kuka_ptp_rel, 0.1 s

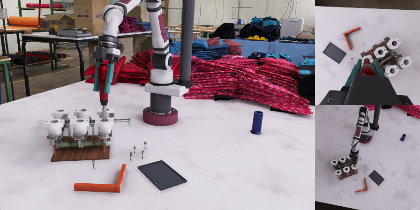R joints 3 15 100 -16 58 -15, 435 -23 248, 27 -2 -96, -7 -100 0, 35. Camera 1215 547 495, -87 -40 -30, -43 90 3

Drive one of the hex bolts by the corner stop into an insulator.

PTP_REL {A1 0.03, A2 0.23, A3 0.29, A4 0.19, A5 -0.61, A6 0.15}
GRIP(24.7)
